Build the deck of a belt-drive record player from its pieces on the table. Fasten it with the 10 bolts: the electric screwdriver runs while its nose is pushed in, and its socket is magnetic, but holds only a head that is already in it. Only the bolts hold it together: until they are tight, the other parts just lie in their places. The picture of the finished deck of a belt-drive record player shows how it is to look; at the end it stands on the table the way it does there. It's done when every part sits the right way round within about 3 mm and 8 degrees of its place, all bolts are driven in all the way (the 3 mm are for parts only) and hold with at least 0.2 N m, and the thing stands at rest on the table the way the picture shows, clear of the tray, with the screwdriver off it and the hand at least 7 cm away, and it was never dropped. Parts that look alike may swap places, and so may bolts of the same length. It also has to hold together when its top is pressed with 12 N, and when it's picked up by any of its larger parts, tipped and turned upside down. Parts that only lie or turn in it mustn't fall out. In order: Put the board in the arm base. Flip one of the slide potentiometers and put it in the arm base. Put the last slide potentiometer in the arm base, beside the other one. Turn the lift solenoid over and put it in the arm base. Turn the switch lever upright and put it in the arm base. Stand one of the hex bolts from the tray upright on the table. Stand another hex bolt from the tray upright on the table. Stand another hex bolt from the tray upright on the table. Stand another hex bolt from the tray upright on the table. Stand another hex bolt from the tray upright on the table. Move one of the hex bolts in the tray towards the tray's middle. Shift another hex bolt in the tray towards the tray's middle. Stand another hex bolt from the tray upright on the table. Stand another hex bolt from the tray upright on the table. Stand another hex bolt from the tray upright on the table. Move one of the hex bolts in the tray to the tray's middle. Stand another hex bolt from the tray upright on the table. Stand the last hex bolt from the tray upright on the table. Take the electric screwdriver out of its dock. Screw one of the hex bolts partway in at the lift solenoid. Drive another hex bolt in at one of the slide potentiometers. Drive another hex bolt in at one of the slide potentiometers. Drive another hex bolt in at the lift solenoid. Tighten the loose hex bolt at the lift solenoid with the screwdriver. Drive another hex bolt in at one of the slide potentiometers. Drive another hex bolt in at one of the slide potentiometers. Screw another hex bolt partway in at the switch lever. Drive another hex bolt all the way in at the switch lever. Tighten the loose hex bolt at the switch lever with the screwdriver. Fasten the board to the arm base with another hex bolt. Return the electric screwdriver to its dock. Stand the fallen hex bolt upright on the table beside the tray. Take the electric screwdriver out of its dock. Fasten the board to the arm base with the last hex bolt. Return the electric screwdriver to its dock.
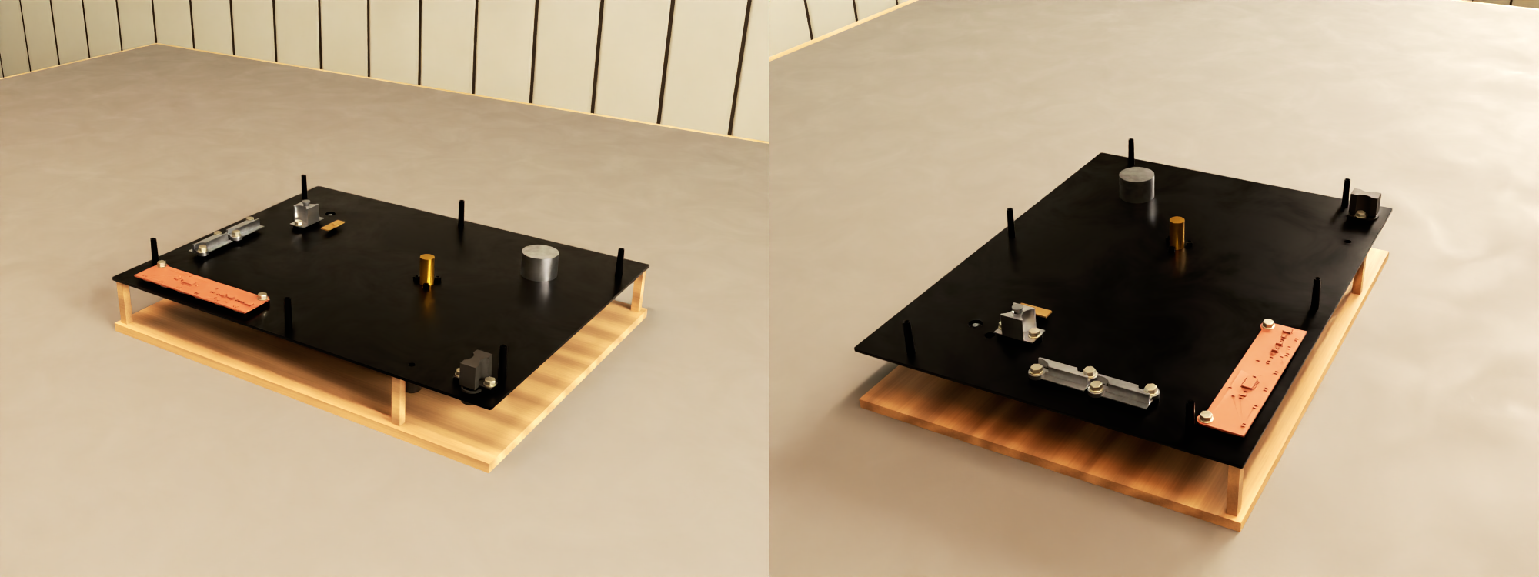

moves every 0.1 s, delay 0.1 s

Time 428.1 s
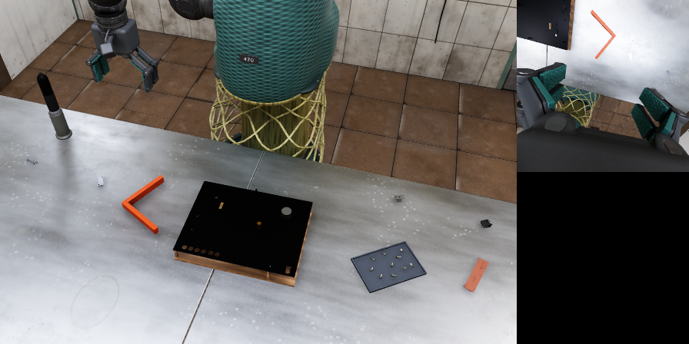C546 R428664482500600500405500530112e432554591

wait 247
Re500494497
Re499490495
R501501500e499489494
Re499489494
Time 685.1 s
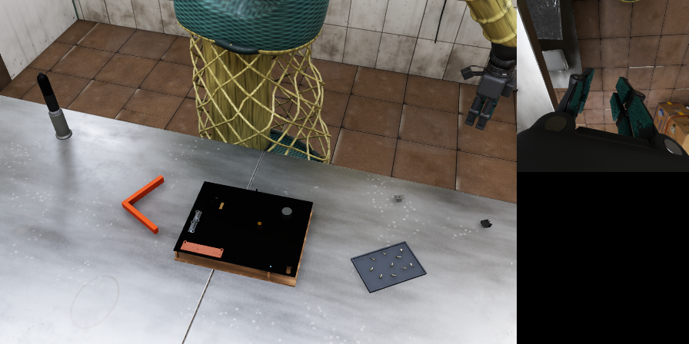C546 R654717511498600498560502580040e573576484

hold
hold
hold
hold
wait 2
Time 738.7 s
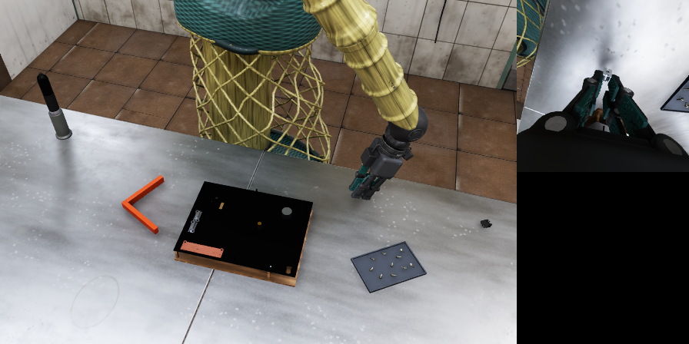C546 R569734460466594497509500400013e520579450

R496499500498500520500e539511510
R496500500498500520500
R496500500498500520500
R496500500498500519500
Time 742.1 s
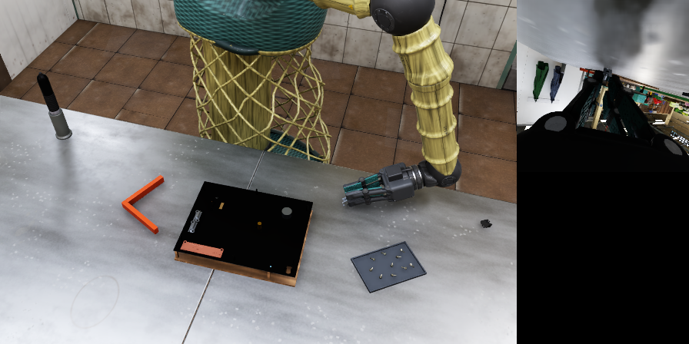C546 R563738459405531492508500400013e570609467

hold
hold
R500500501500500500515
R500500501500500500510
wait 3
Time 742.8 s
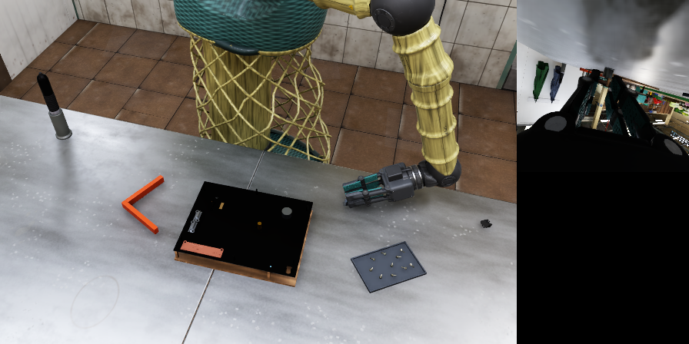C546 R563738460405531492508500400023e570610467

hold
hold
R500497500
R500493500500500500517
R506490502
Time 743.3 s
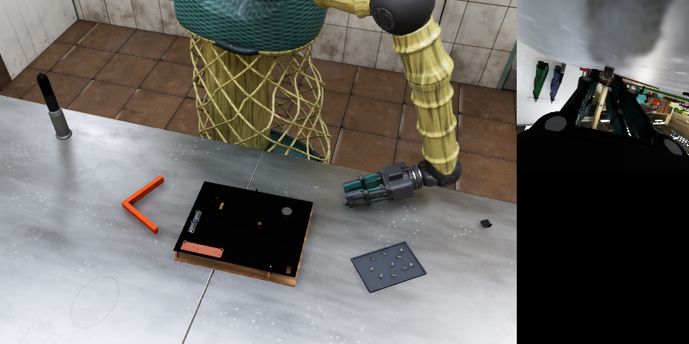C546 R563737459405531492508500400023e570609467

R515489504
R522490505
R524492505
R521494504
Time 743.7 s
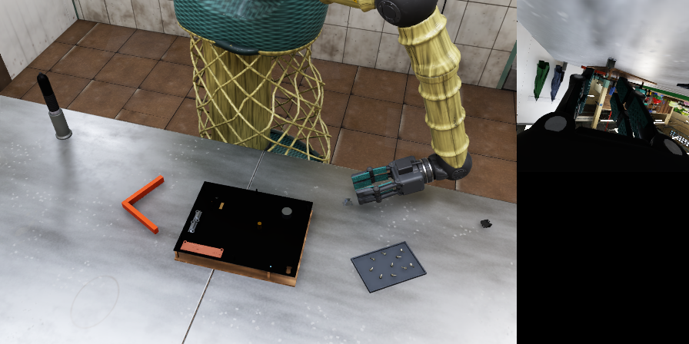C546 R570733461405531492508500400040e572606469

R516496503e505503504
R509498502
R503499501
hold
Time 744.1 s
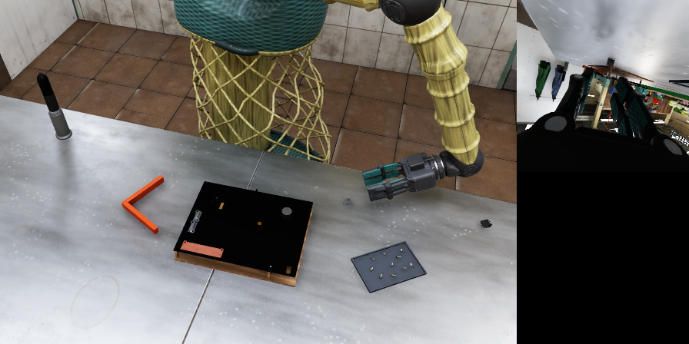C546 R576731462405531492508500400040e574607471

R500500500
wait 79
R500500501500500500503
R499500501500500498500
R498500500500500494496
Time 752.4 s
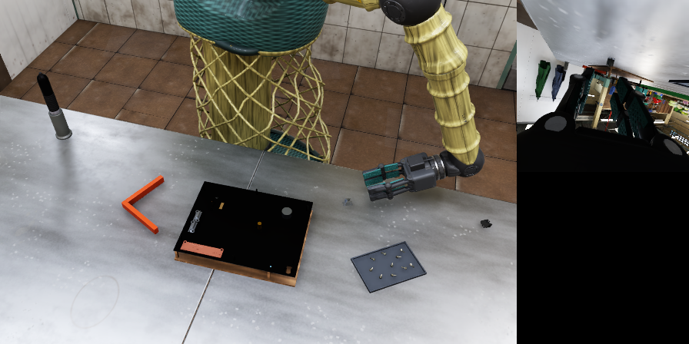C546 R576732462405531492508500400040e575607471

R496500499501500489500
R496500499502499485491
R495501499502499482500
R496501499502500480497e466472483
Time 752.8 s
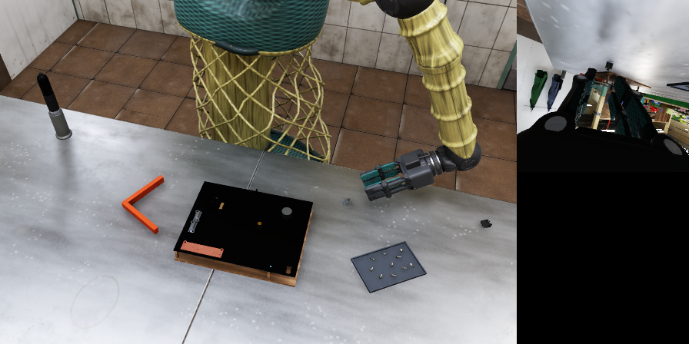C546 R575732462411544492509500400034e569600468

R496500499502500480500
R495500499502500480497
R495501500502500481500e460478483
R495501499502500481497
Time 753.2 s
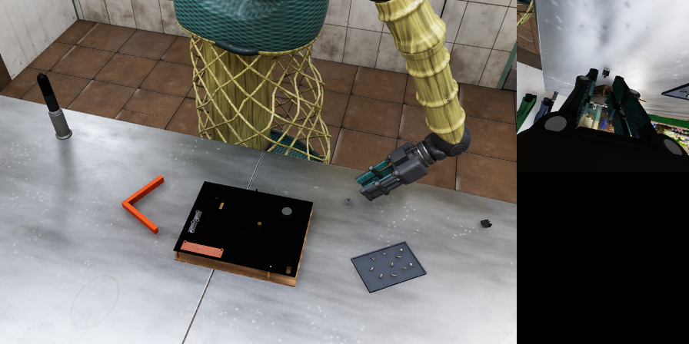C546 R573733461427568493510500400028e555589462

R496501499502500480500
R496501499502500480497
R496500500502500481500e453487486
R495500499502499481500
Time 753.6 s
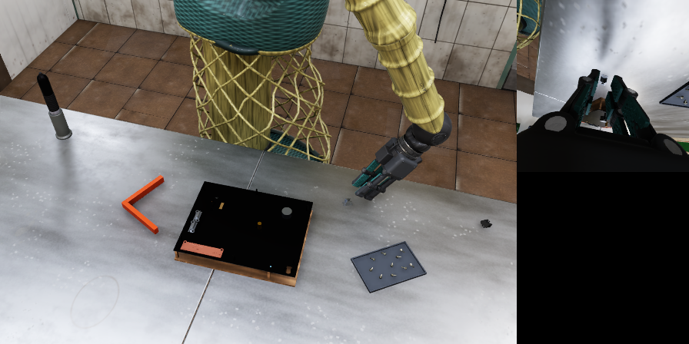C546 R571733461449586495510500401023e537581456

R494501498503499480500
R495501498503500480500
R496500499502500481500
R496500500502500482500
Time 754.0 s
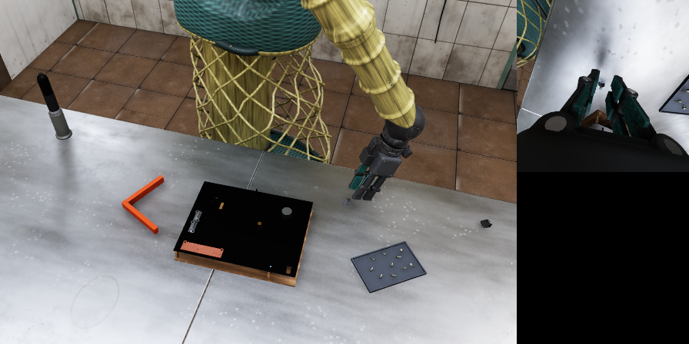C546 R569734460476597498511500401023e517578450

R496500500502500484500e457502491
R497500500501500487500
R498500499501499491500
R499500500501499494500
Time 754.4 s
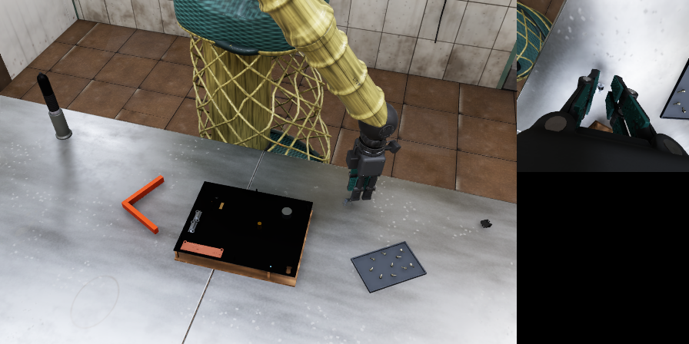C546 R567734460499600500511500401023e500577447

R500499500500500496500
hold
hold
hold
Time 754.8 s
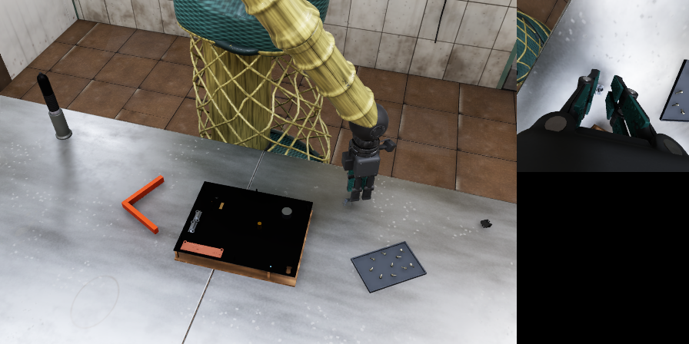C546 R567734460506600500512499401023e495578447

R500500501
hold
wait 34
R500501500
R500505500
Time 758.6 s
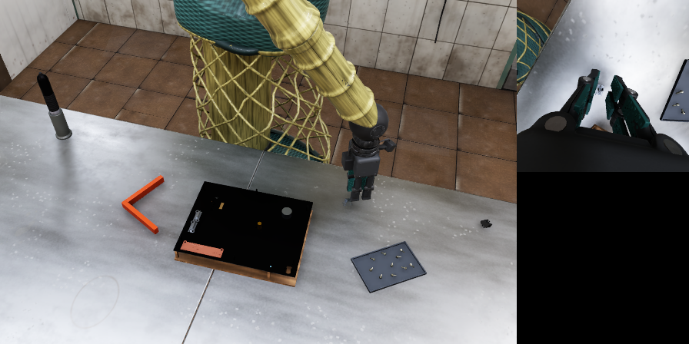C546 R567734460506600500512499401023e495578447

R500511500501499500500e503509496
R500513500
R500512500
R500509501
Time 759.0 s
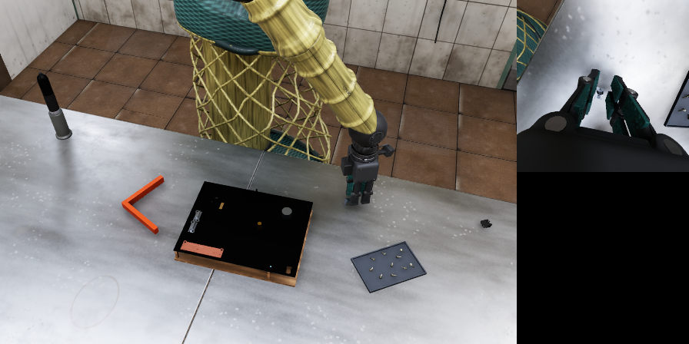C546 R567738460505600501513501401023e497581445

R500506501
R500504501
R500503501
R500502500e500503499
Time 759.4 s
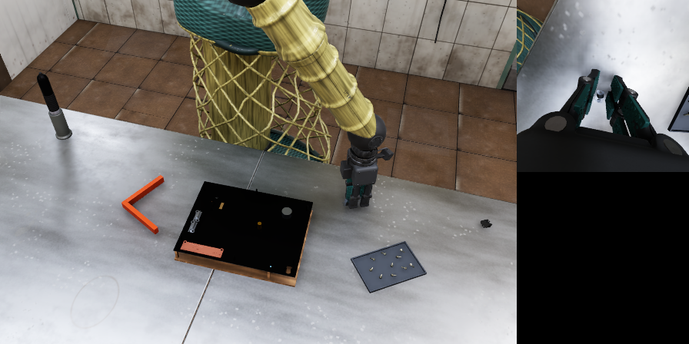C546 R567741460506600501513500401023e499583445

hold
hold
R500499501500500500477
hold
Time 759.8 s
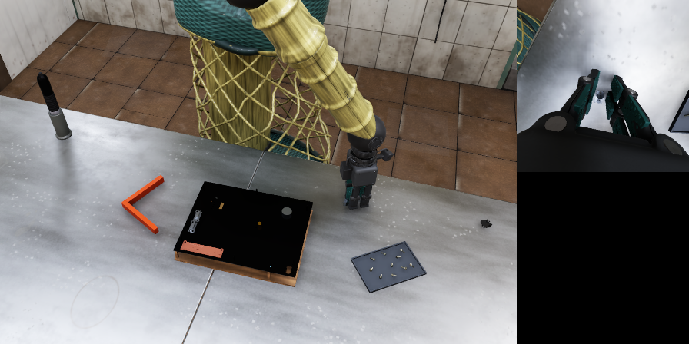C546 R567741460506600501513500401023e499583445

hold
hold
R501500500
hold
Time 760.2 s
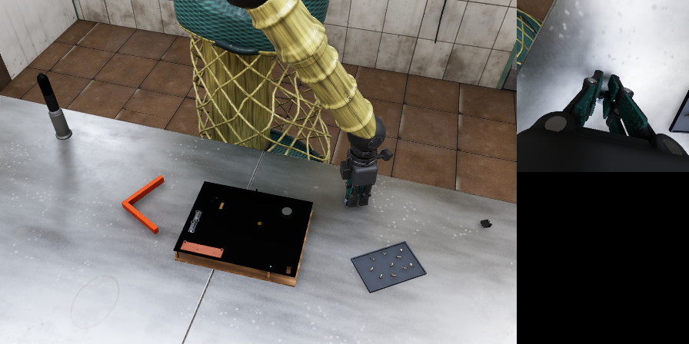C546 R567741460506600501513500401012e499583445

hold
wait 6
R500496500
R500489500
R500486501
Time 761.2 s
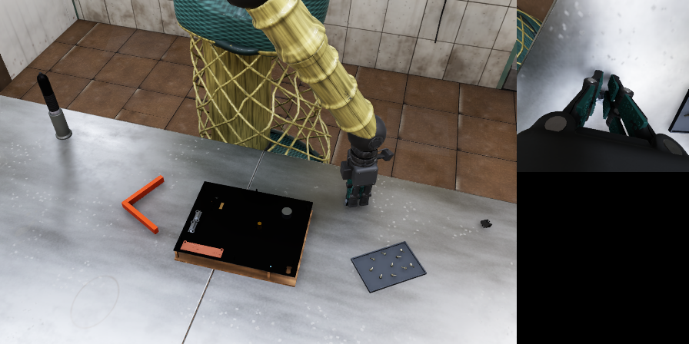C546 R567741460506600501513500401012e499583445

R500487502e493493502
R501492501
R501497500
hold
